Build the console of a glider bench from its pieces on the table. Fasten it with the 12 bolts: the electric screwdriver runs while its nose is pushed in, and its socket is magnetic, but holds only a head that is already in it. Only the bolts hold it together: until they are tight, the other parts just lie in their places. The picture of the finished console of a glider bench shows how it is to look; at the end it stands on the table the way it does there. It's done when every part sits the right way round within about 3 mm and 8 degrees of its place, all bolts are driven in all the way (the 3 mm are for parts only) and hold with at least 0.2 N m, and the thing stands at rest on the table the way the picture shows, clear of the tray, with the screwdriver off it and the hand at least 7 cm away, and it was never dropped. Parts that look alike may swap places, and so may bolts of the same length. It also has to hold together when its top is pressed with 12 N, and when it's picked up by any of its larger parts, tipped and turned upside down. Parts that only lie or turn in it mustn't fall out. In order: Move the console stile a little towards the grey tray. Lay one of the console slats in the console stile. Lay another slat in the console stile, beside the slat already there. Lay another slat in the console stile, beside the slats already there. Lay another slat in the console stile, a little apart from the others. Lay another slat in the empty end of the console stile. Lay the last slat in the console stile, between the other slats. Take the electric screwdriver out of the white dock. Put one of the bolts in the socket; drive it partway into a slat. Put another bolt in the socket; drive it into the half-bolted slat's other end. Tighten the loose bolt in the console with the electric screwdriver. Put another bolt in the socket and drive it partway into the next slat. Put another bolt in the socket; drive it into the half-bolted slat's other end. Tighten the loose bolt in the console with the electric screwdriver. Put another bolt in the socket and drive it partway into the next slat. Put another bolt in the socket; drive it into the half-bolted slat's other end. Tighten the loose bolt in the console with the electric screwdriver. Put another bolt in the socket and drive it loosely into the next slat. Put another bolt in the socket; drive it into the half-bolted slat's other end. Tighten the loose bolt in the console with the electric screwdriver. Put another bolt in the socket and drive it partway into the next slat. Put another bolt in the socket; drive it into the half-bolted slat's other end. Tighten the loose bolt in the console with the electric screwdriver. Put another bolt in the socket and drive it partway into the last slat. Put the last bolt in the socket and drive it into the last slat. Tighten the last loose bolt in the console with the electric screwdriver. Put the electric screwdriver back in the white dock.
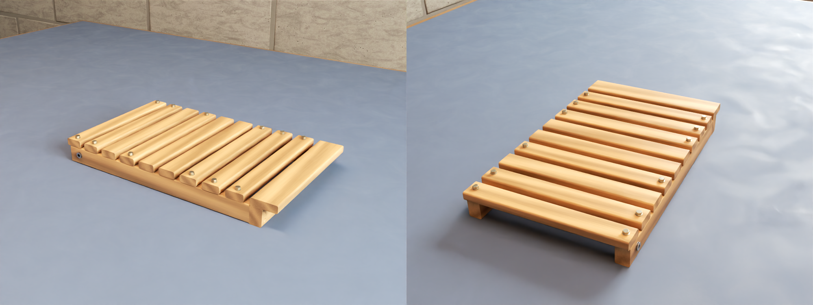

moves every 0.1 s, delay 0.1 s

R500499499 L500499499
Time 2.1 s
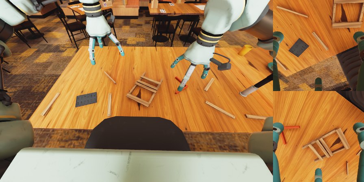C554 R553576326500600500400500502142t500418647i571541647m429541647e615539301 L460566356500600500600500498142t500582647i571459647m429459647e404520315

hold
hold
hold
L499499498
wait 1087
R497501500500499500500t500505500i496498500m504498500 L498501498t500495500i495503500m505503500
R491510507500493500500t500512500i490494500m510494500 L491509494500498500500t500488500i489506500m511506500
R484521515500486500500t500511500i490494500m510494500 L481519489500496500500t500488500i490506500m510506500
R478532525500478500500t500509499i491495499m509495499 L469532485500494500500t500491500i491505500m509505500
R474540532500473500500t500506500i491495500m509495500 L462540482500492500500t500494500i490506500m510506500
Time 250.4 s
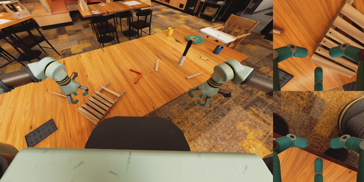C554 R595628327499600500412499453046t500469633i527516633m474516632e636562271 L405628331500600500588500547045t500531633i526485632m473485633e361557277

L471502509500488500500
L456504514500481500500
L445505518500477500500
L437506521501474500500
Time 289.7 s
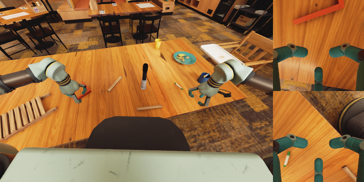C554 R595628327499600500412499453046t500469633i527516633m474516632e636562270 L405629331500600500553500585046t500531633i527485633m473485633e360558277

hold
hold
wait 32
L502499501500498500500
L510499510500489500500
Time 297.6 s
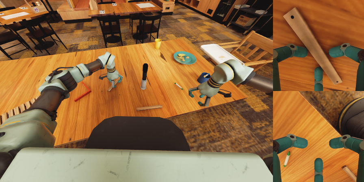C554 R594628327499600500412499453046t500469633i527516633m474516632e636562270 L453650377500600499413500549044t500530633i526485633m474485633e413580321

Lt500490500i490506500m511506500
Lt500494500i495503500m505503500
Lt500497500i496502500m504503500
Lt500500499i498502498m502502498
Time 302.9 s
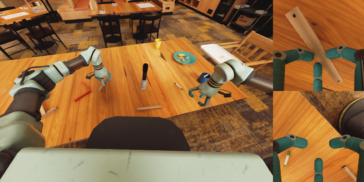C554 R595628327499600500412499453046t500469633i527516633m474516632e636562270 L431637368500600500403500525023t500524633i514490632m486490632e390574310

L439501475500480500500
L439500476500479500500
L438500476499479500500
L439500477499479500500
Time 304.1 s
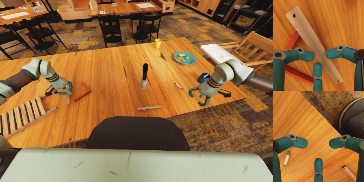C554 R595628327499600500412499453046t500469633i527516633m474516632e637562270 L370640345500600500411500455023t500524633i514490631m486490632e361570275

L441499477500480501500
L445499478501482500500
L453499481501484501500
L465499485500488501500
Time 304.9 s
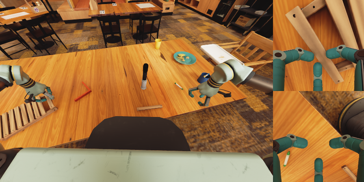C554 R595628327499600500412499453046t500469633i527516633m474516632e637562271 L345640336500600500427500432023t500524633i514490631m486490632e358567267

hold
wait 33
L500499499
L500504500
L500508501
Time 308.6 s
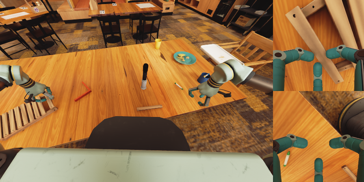C554 R595628327499600500412499453046t500469633i527516633m474516632e637562271 L345640336500600500427500432023t500524633i514490631m486490632e358567268

L501511501
L501510500
hold
L501502499500500500500
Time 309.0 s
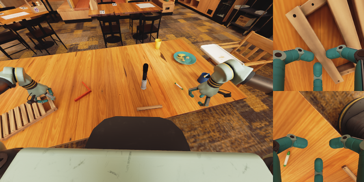C554 R595628327499600500412499453046t500469633i527516633m474516632e637562271 L345644336500600500427500432023t500524633i514490631m486490632e359569268

hold
L500499499
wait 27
L501498500
hold
hold
hold
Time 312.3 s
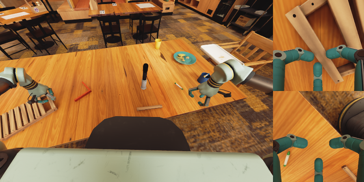C554 R595628327499600500412499453046t500469633i527516633m474516632e637562271 L345644337500600500427500432023t500524633i514490631m486490632e359569269

hold
hold
hold
hold
hold
L500498499
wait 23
Lt500498498i501501499m499501499
Lt500501499i506498500m494498500
Lt500502500i509497501m491497501
Lt500503501i509497502m491497502
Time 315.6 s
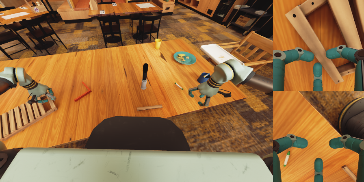C554 R595628327499600500412499453046t500469633i527516633m474516632e637562271 L345644337500600500427500432030t500525632i519489631m481489632e359569269

Li505498501m495498501
Lt500501500
hold
hold
hold
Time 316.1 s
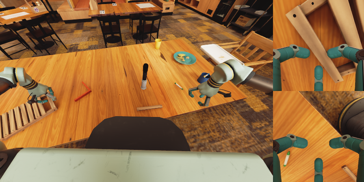C554 R595628327499600500412499453046t500469633i527516633m474516632e637562271 L345644337500600500427500432038t500527632i523487633m476487633e359569269

L501495499t500504500i503498500m497498500
L500484499
L499472499i503498500
L500467500
L500470500
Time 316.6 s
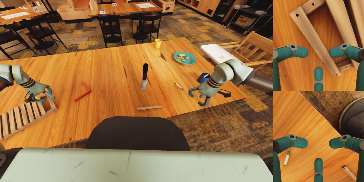C554 R595628327499600500412499453046t500469633i527516633m474516632e637562271 L345636337500600500427500432045t500531632i527485633m474485633e358566268

L501480500
hold
hold
L500498499
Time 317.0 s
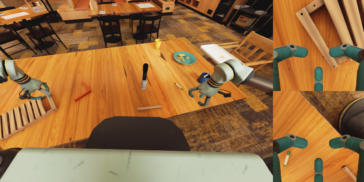C554 R595628327499600500412499453046t500469633i527516633m474516632e637562271 L345633337500600500427500432046t500531632i527485633m473485633e358565268

hold
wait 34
L508498498500502500500
L520498497500507500500
L536499495500513500500
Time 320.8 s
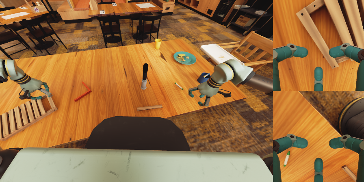C554 R595628327499600500412499453046t500469633i527516633m474516632e637562271 L347632337500600500425500433046t500531632i527485633m473485633e358565267

L551499494500519500500
L562500492500523500500
L569500492500526500500
L572500493500526499500
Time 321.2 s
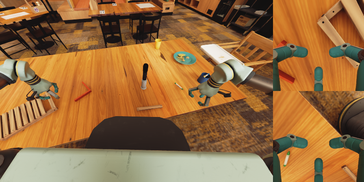C554 R595628327499600500412499453046t500469633i527516633m474516632e637562271 L365633335499600500412499453046t500531632i527485633m473485633e357564265

L573500494500526499500
L572500493499526499500
L570501493500527500500
L570501493500527500500
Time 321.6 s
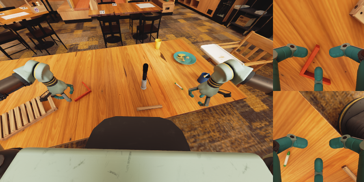C554 R595628327499600500412499453046t500469633i527516633m474516632e637562271 L392633333499600500401499486046t500531632i527485633m473485633e359567270

L570501495500526500500
L570500495500526500500
L570499495500526499500
L571498495500526499500e526511542
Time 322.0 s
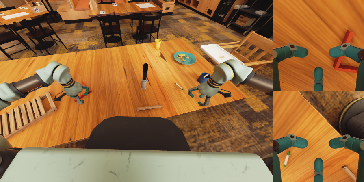C554 R595628327499600500412499453046t500469633i527516633m474516632e636562271 L415634331500600500401500516046t500531632i527485633m473485633e364572280

L572498493499527499500
L573498493500527500500
L574499493500527500500
L574499493500526500500
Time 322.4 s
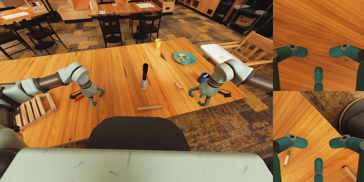C554 R595628327499600500412499453046t500469633i527516633m474516632e636562270 L437634330500600500410500543046t500531632i527485633m473485633e375575296

L573499493500526500500
L572500493500526500500
L572501493500526500500
L571501494500526500500
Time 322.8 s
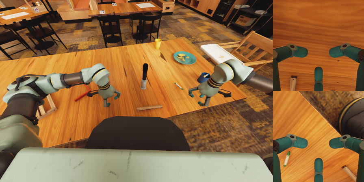C554 R594628327499600500412499453046t500469633i527516633m474516632e636562270 L464634327499600500429499570046t500531632i527485633m473485633e393578311

L570500494500526499500
L569499494500526499500
L570500493500527499500
L570500492500527500500
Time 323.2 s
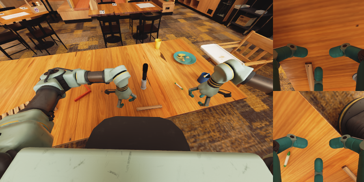C554 R594628327499600500412499453046t500469633i527516633m474516632e636562270 L485634326500600500450500587046t500531632i527485633m473485633e415578322

L571500490500526500500
L565499490500524499500
L556499492500521499500
L541499494500516499500
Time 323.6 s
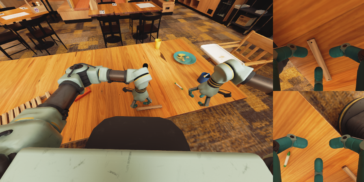C554 R594628327499600500412499453046t500469633i527516633m474516632e636562270 L507635323499600500477500597046t500531632i527485633m473485633e437577327

L527499496501511499500
L514499498
hold
L501498499500501500500
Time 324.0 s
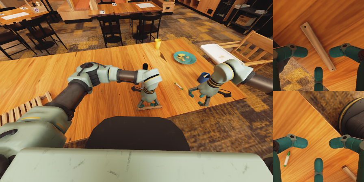C554 R594628327499600500412499453046t500469633i527516633m474516632e636562270 L514635323500600500487500599046t500531632i527485633m473485633e444576327

hold
hold
L499499499
hold
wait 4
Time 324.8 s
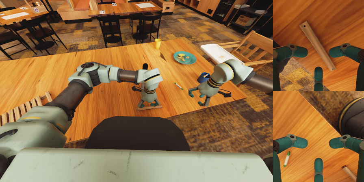C554 R594628327499600500412499453046t500469633i527516633m474516632e636562270 L514635323500600500487500599046t500531632i527485633m473485633e445576328

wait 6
L500501499
L506510497
L512521494500500499500
L515527493
L514528493
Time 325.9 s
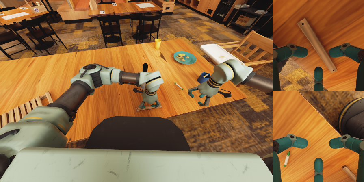C554 R594628327499600500412499453046t500469633i527516633m474516632e636562270 L518642321500600500487500599046t500531632i527485633m473485633e447580326

L509523496
L505518497
L501514499
L500513499
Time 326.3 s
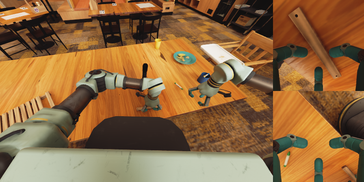C554 R594628327499600500412499453046t500469633i527516633m474516632e636562270 L520648321500600500487500599046t500531632i527485633m473485633e450584325

hold
L499504499
hold
hold
